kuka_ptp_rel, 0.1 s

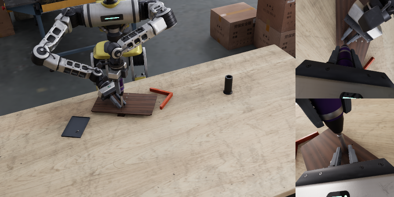R joints 75 32 -118 112 -11 -44 -81, 455 5 35, 66 56 -50, 64 -77 0, 22. L joints 104 11 -111 83 106 -74 -47, 463 10 136, 0 0 -100, -91 42 0, 33. Torso joints 357. Base. Camera 1942 86 1139, -81 3 -59, 9 99 -7

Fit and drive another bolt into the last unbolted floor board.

L: GRIP(15.3)
